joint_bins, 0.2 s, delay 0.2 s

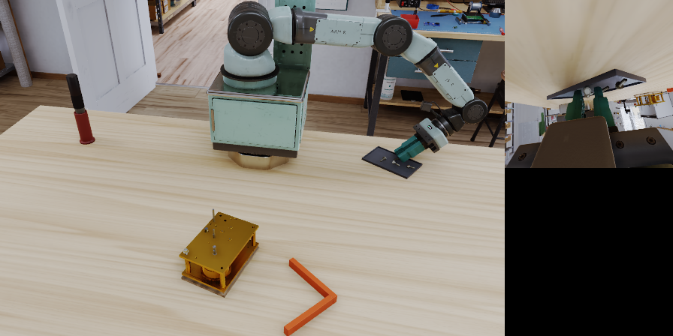R joints -102 87 -10 48 1 96 -12, -34 422 23, 26 -74 -62, 94 33 0, 18. Camera 1126 196 719, -81 -16 -56, -19 98 0

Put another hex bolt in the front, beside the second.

128 128 128 127 128 128 128 48
